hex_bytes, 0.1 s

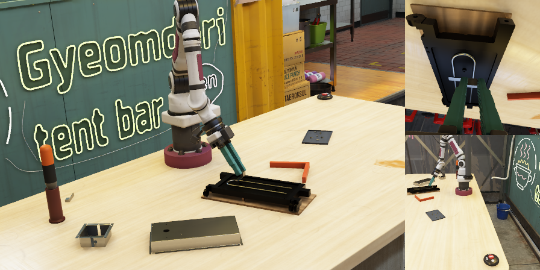R 66 678 1699, 46 85 -26, 51 -1 86, 17. Camera 748, -2 31 95, 100 7 0

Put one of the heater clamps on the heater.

80A80381B800800800FFF
